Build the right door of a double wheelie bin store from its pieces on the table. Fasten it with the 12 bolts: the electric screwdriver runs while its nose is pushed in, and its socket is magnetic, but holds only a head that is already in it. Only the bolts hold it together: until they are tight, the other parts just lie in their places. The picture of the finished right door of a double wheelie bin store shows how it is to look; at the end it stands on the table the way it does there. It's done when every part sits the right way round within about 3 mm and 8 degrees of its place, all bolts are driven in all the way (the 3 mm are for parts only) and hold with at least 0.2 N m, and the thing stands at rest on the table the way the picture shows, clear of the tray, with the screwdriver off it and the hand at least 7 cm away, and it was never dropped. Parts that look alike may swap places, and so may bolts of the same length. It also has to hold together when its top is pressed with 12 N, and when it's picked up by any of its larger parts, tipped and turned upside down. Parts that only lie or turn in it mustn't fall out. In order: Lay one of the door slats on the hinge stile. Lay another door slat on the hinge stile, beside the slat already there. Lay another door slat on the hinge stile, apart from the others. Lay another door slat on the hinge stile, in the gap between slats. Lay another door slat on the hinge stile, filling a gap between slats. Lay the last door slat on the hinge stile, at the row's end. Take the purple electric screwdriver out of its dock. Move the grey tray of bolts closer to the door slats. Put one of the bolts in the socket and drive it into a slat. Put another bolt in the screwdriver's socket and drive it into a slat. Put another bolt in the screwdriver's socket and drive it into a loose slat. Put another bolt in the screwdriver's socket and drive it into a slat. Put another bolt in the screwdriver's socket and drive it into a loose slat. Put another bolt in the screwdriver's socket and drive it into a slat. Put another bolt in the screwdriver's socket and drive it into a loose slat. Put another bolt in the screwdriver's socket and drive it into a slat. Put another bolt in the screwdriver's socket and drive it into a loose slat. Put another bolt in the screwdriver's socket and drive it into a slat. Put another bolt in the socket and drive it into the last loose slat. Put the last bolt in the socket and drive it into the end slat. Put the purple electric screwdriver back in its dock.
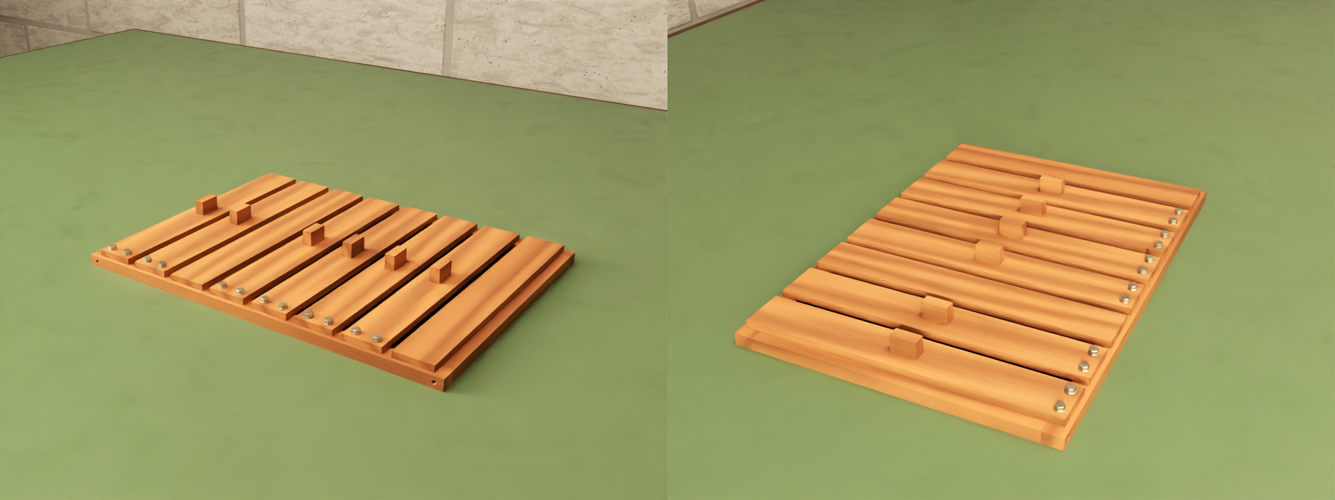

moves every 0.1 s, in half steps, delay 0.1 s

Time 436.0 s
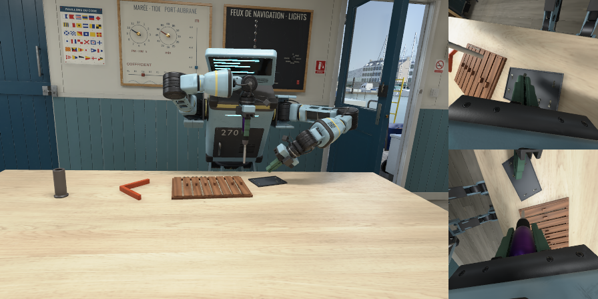C514 R526559555500600500515500401034e449509554 L552599557432570522572558538002e650540589

R539496503500484500500 L495502494558440500500
R537496502500484500500 L494504492560442499500e502496504
R537496502500486500500 L494504492561444501500
R537500502499488498500 L492502493564446502500
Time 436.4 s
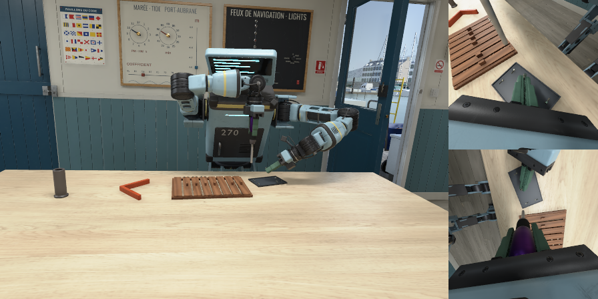C514 R534558555500600500526500403034e457509553 L551600555423561518544531584002e651541591

R534506505500488500500 L491504496564448504500e506520508
R524510504500492500500 L480504496551460504500
R514518502 L466504499535474503500e490524489
R504518500 L460502500518486500500
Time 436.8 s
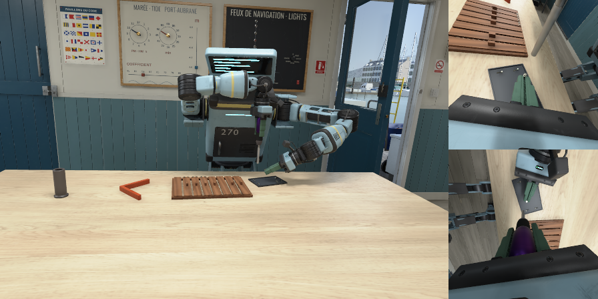C514 R542560556500600500534500406034e465511553 L548601554416552514507486599002e651545591

R500514500 L463502503
R500506500e498498501 L477500503
L490500503
hold
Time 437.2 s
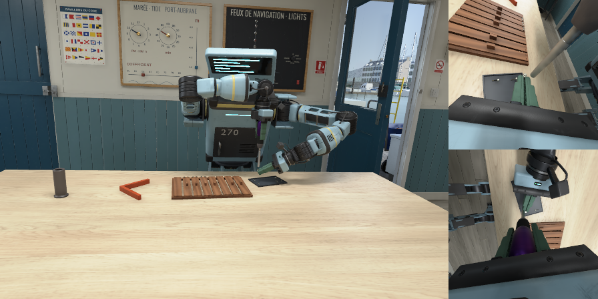C514 R542563556500600500533500406034e465512553 L542601554415551513503481598002e648545588

R500498500
hold
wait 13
R496500496
R494504492
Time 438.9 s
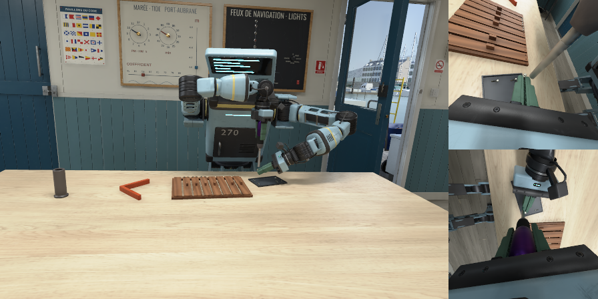C514 R542563556500600500534500406034e465512553 L541601554415551513504482598002e648545588

R492508493
R495510494
R497508495
R498504496
